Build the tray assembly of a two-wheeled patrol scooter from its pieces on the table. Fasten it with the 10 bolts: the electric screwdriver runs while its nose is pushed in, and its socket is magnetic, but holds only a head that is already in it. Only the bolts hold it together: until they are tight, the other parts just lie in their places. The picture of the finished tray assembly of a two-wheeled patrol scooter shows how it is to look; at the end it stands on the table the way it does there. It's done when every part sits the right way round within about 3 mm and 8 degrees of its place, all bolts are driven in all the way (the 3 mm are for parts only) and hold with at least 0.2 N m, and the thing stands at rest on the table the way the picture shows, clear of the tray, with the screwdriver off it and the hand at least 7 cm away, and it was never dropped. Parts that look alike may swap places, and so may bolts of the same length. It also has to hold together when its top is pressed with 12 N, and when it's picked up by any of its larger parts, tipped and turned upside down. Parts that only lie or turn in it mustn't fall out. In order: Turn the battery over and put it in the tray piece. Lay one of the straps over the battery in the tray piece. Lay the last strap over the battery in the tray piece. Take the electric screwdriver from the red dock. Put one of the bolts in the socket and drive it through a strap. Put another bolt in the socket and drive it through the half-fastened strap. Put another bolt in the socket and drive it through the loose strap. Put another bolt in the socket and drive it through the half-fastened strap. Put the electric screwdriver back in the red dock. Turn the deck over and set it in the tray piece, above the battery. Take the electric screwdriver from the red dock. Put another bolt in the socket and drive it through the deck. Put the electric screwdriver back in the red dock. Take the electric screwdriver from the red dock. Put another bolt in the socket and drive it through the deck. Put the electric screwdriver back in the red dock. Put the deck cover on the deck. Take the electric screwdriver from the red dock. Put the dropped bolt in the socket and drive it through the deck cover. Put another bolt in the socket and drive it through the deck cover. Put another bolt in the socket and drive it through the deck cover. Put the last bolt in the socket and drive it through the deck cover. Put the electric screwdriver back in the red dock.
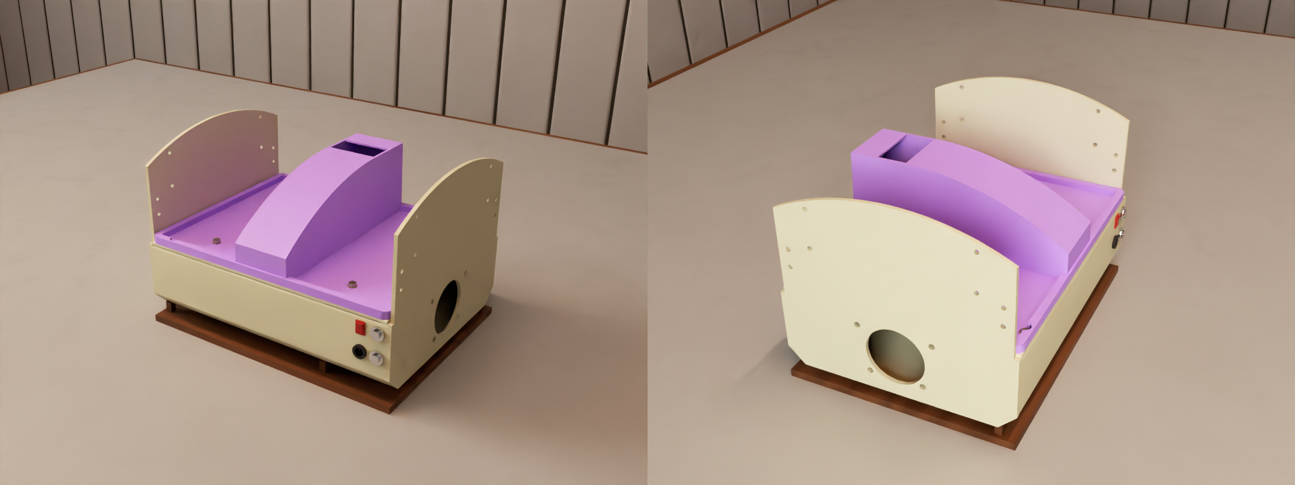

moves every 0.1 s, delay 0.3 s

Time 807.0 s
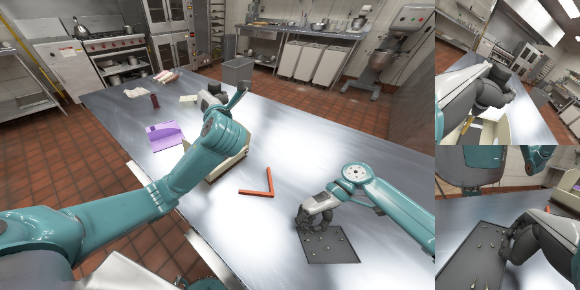C544 R573631285495586450401500511003t518534607i518560608m506543574e608579241 L504551357550525583585505448000t515456622i521453625m505458622e457598295 E521545

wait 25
R500501500
R500502499
R501502499
R502502499
R501502499
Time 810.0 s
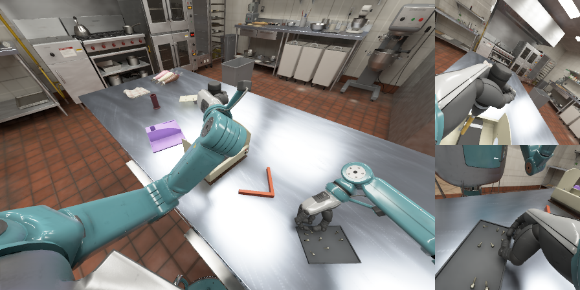C544 R573631285495587450401500511003t518534607i518560608m506543574e608579241 L504551357550525583585505448000t515456622i521453625m505458622e457598295 E521545

R501502499
R500500500
Ri500499500
hold
